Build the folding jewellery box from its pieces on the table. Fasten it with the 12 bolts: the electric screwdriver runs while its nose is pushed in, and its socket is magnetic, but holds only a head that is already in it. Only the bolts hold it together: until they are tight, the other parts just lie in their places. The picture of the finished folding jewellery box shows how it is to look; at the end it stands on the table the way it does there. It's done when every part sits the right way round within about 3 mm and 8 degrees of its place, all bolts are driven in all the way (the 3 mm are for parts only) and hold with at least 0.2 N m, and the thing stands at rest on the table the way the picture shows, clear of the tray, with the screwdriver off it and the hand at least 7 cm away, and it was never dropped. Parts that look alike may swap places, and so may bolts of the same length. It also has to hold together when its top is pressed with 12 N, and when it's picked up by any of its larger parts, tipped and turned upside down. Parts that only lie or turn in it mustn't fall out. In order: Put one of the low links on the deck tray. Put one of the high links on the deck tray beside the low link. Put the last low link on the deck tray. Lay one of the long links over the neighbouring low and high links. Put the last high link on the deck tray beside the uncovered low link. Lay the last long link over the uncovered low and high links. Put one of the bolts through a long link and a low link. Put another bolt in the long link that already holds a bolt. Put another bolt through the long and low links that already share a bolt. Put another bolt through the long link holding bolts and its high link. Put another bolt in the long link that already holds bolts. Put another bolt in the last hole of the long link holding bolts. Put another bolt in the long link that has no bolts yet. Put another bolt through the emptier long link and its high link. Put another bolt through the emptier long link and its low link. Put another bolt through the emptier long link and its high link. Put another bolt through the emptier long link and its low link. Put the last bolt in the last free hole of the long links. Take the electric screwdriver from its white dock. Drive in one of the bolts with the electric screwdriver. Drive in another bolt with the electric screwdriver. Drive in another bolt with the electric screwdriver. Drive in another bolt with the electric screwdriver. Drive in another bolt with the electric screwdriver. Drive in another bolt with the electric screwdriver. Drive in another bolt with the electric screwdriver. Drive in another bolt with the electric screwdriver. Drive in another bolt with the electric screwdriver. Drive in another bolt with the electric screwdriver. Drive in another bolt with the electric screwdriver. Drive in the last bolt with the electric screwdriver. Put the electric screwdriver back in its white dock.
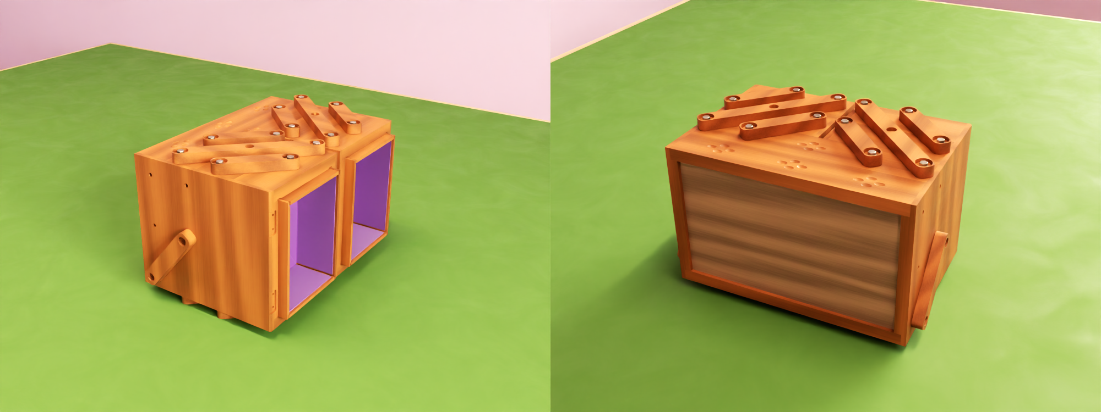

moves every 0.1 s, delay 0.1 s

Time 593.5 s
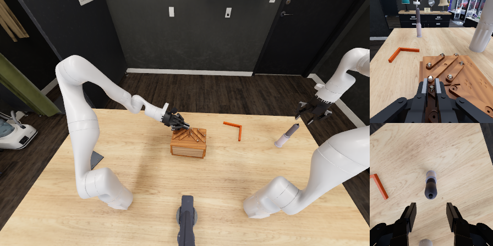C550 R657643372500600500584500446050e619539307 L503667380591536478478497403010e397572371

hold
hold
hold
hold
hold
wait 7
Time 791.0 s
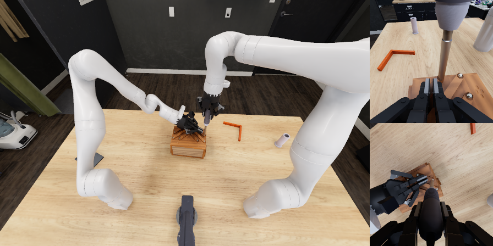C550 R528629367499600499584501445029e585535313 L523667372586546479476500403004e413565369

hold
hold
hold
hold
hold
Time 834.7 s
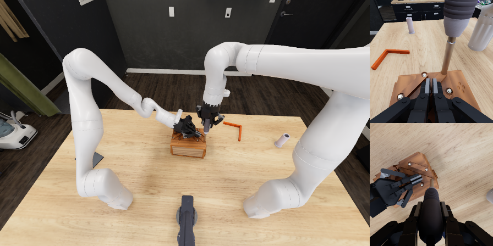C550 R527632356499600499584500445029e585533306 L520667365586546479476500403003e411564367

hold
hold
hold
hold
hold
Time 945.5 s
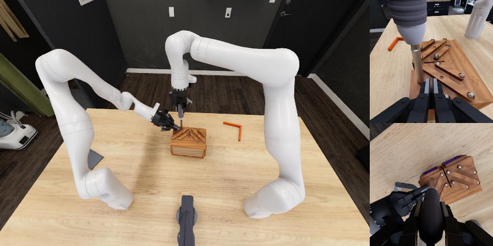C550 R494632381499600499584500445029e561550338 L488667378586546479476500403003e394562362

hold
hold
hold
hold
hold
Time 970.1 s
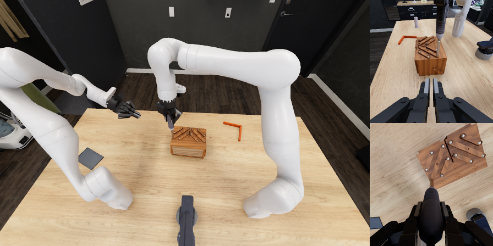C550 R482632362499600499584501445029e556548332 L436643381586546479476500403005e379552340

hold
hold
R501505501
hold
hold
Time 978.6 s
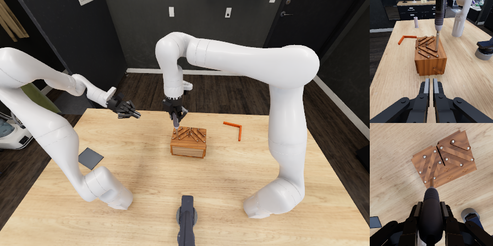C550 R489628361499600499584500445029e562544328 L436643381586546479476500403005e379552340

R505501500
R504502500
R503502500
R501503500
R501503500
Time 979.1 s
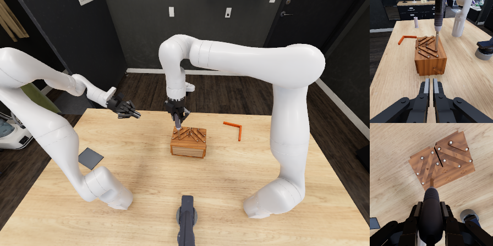C550 R491629361499600499584501445029e564543327 L436643381586546479476500403005e379552340

R501503500
R501505500
R501506500
R501507500
hold
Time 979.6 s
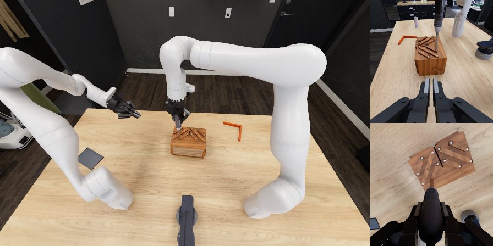C550 R492630361499600500584501445029e564543327 L436643381586546479476500403005e379552340

hold
R499505500
R499505501
hold
R500504501
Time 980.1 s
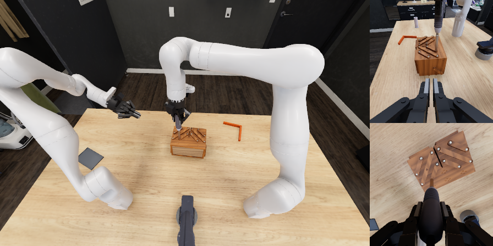C550 R492631361499600499584500445029e563543328 L436643381586546479476500403005e379552340

R501505501
hold
hold
hold
hold
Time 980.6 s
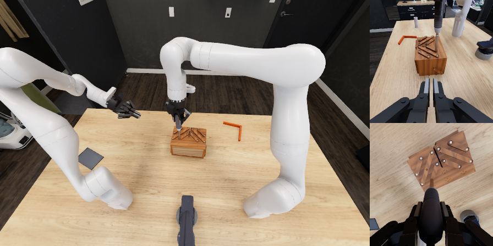C550 R492631361499600499584500445029e564543328 L436643381586546479476500403005e379552340

hold
hold
hold
R500505501
hold
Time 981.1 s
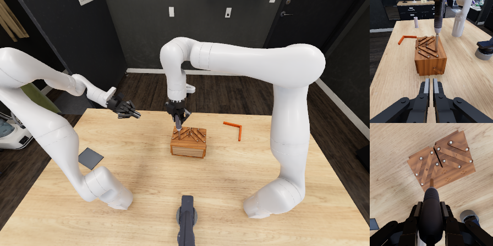C550 R492631361499600499584500445029e564543328 L436643381586546479476500403005e379552340

hold
hold
R501505501
hold
hold
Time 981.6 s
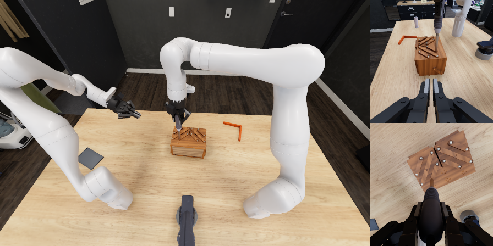C550 R492632361499600499584500445029e564543328 L436643381586546479476500403005e379552340

hold
hold
hold
hold
hold
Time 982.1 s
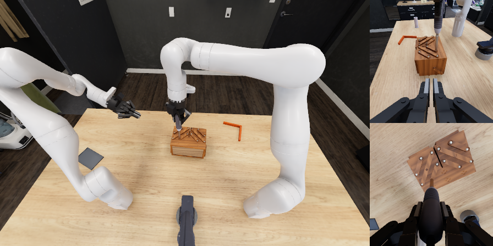C550 R492632361499600499584500445029e564543328 L436643381586546479476500403005e379552340

hold
hold
R500504500
hold
R500505500
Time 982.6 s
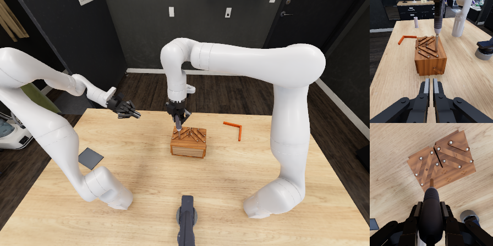C550 R492632361499600499584500445029e564543328 L436643381586546479476500403005e379552340

hold
hold
R500505501
hold
hold
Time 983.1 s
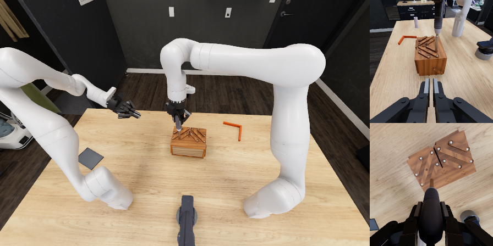C550 R492632361499600499584500445029e564543328 L436643381586546479476500403005e379552340

hold
hold
hold
R501505500
hold
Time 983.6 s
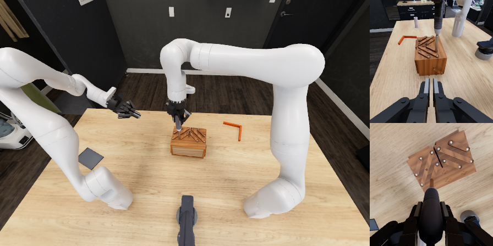C550 R492632361499600499584500445029e564543328 L436643381586546479476500403005e379552340

hold
hold
R500505500
hold
hold
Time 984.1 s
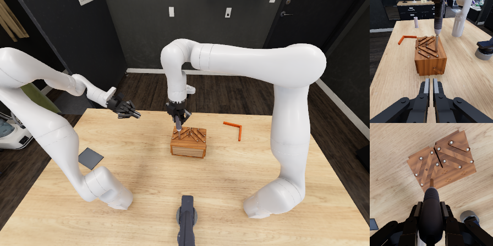C550 R492632361499600499584501445029e564543328 L436643381586546479476500403005e379552340

R500505500
hold
hold
hold
hold
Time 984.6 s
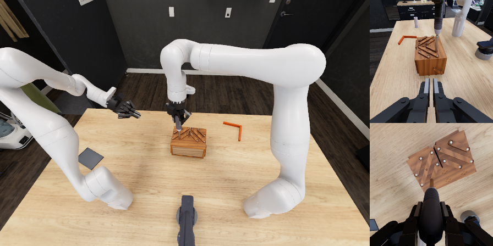C550 R492632361499600499584501445029e564543328 L436643381586546479476500403005e379552340

R500506501
hold
hold
R500505500
hold
hold
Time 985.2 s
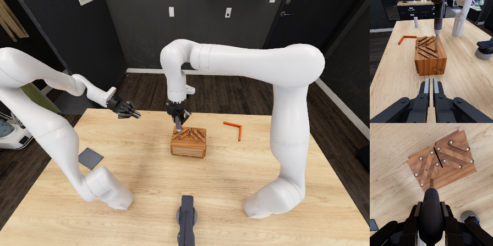C550 R492632361499600499584500445029e564543328 L436643381586546479476500403005e379552340

hold
hold
hold
hold
hold
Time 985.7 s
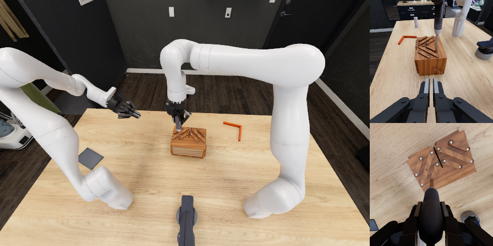C550 R492632361499600499584500445029e564543328 L436643381586546479476500403005e379552340

hold
hold
hold
hold
hold
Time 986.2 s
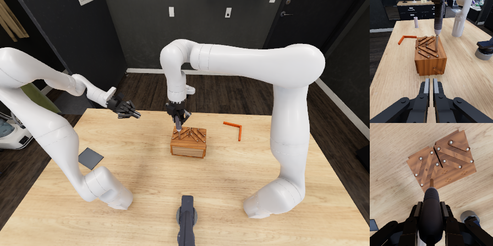C550 R492632361499600499584500445029e564543328 L436643381586546479476500403005e379552340

hold
hold
hold
hold
hold
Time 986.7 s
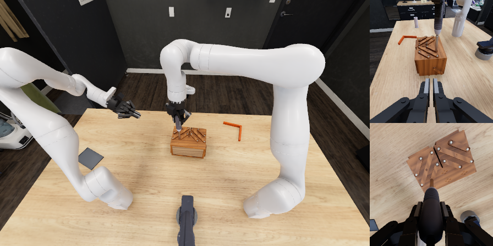C550 R492632361499600499584500445029e564543328 L436643381586546479476500403005e379552340

hold
hold
hold
hold
hold
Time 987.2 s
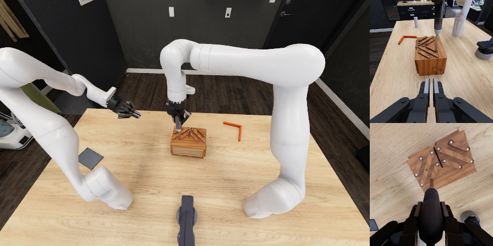C550 R492632361499600499584500445029e564543328 L436643381586546479476500403005e379552340

hold
hold
hold
hold
hold
hold
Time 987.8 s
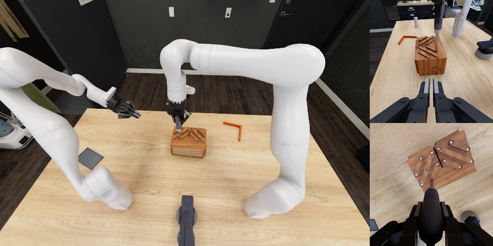C550 R492632361499600499584500445029e564543328 L436643381586546479476500403005e379552340

hold
hold
hold
hold
hold
hold
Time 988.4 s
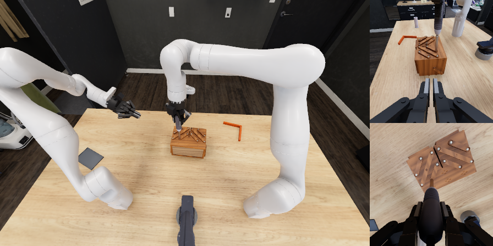C550 R492632361499600499584500445029e564543328 L436643381586546479476500403005e379552340

hold
hold
hold
hold
hold
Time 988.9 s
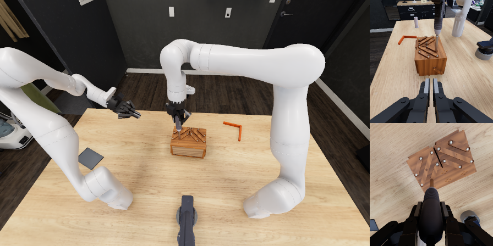C550 R492632361499600499584500445029e564543328 L436643381586546479476500403005e379552340

hold
hold
hold
hold
hold
hold
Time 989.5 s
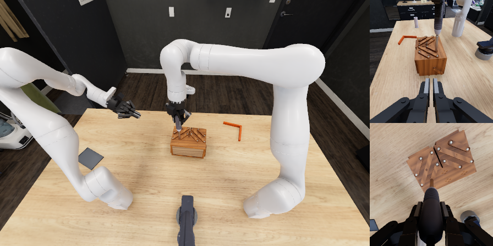C550 R492632361499600499584500445029e564543328 L436643381586546479476500403005e379552340

hold
hold
hold
hold
hold
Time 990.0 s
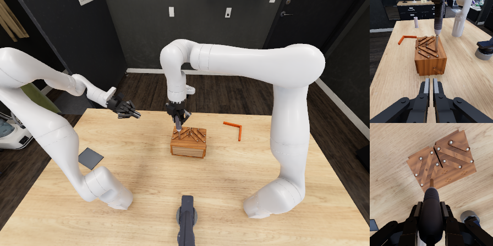C550 R492632361499600499584500445029e564543328 L436643381586546479476500403005e379552340

hold
hold
hold
hold
hold
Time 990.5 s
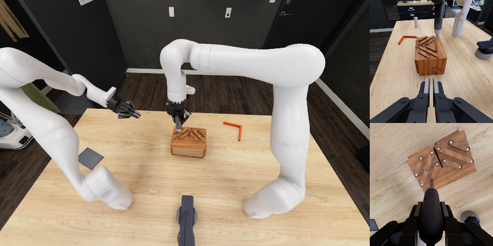C550 R492632361499600499584500445029e564543328 L436643381586546479476500403005e379552340

hold
R500504500
R501500500
R501496500
R500493501
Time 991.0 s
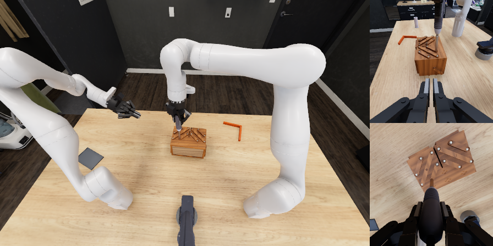C550 R492632361499600499584501445029e564543327 L436643381586546479476500403005e379552340

R500489501e501501502
R502488501
R507492502
R516496508
R524498512
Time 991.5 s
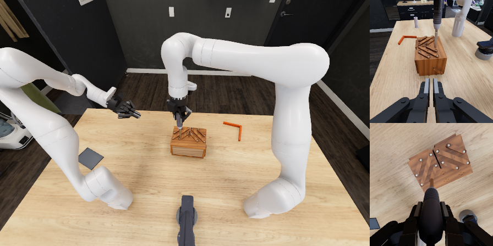C550 R495628362499600499584501445029e566542327 L436643381586546479476500403005e379552340

R526499513
R522498510
R516499507
R511499505
R505499503
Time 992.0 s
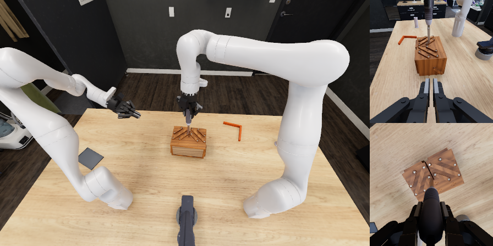C550 R505628367499600499584501445029e573540325 L436643381586546479476500403005e379552340

hold
hold
hold
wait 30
R502500500
R504501501
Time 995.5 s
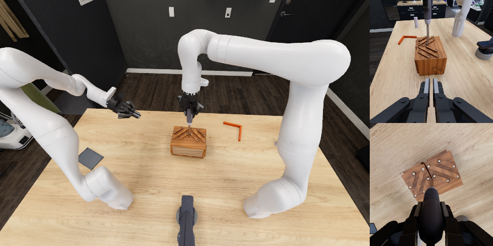C550 R506628367499600499584501445029e573540325 L436643381586546479476500403005e379552340

R506501502
R507501503
R506502503
R504503503
R502503501
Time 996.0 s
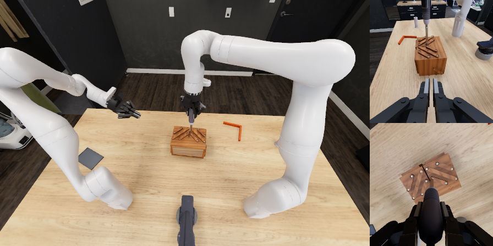C550 R509629369499600499584501445029e575540325 L436643381586546479476500403005e379552340

R501503500
R500502500
R500502500
R500504499
R500505499
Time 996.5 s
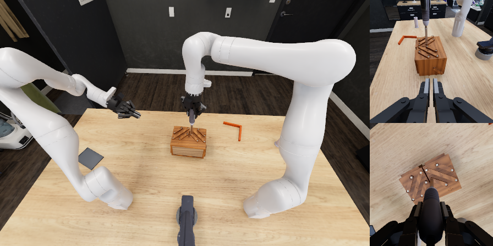C550 R509630369499600499584501445029e575540325 L436643381586546479476500403005e379552340

R501505500
R501505500
hold
R500506500
hold
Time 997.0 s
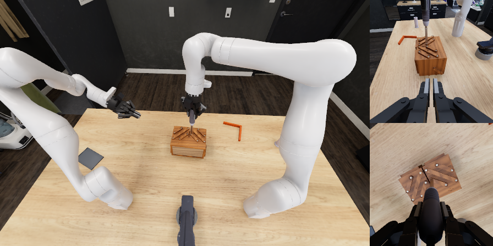C550 R509630369499600499584500445029e575540325 L436643381586546479476500403005e379552340

hold
R500505502
R501506501
hold
R501506500
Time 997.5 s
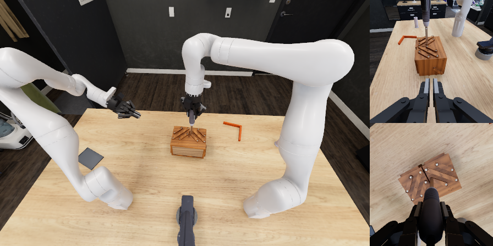C550 R509631369499600499584500445029e575540326 L436643381586546479476500403005e379552340

hold
hold
hold
hold
hold
